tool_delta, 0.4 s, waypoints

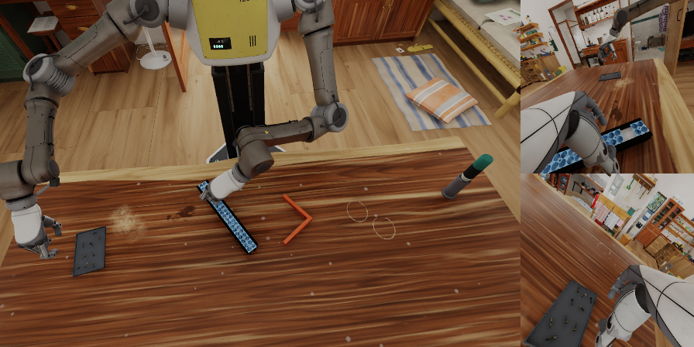R -626 772 282, 0 100 0, 19 0 -98, 24, tips 15 23 122, 17 79 123, 7 47 80, -11 44 71. L -169 791 462, -27 93 25, 78 5 63, 24, tips 15 -23 122, 17 -79 124, 7 -47 80, -11 -44 71. Base. Camera 869, -2 83 56, 100 2 0

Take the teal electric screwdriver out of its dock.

R500500500t500500500m500500499r500500499 L412520439542477520501t500500500i500500500m500500500r500500500 B500500500
